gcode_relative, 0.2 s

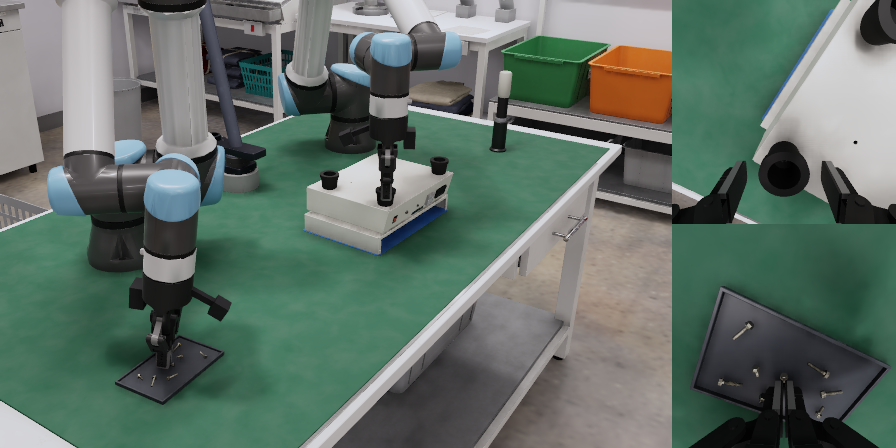R 409 -645 29, -12 -7 -99, 50 -86 0, 2. L 478 -87 144, 0 0 -100, -51 86 0, 65. Camera 1165 -1284 704, -51 75 -43, 83 56 1

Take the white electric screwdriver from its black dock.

T1 G91 G1 X0.0 Y0.0 Z0.0 A0.0 B0.0 C0.0 S0.0
T2 G91 G1 X-0.4 Y3.4 Z16.0 A0.0 B0.0 C1.0 S64.9
